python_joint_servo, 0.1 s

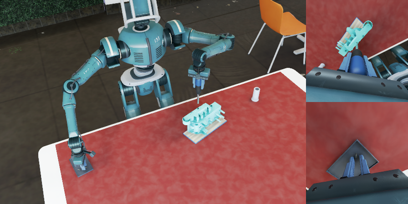R joints 74 61 -115 55 -72 54 -78, 446 -551 18, 0 0 -100, 93 -37 0, 17. L joints 91 46 -76 111 -84 104 20, 416 186 323, -1 1 -100, -70 -71 0, 34. Torso joints 438. Base. Camera 1615 -470 1454, -71 22 -67, 36 93 -7
right.servo_j([1.287, 1.063, -2.005, 0.962, -1.254, 0.941, -1.365])
right.gripper.move(0.017)
left.servo_j([1.583, 0.811, -1.330, 1.933, -1.462, 1.810, 0.354])
left.gripper.move(0.034)
torso.move(0.438)
base.move(0.000, 0.000, 0.000)

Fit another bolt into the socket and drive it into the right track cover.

right.servo_j([1.313, 1.069, -2.014, 0.991, -1.270, 0.950, -1.219])
right.gripper.move(0.018)
left.servo_j([1.585, 0.811, -1.329, 1.933, -1.461, 1.812, 0.354])
left.gripper.move(0.025)
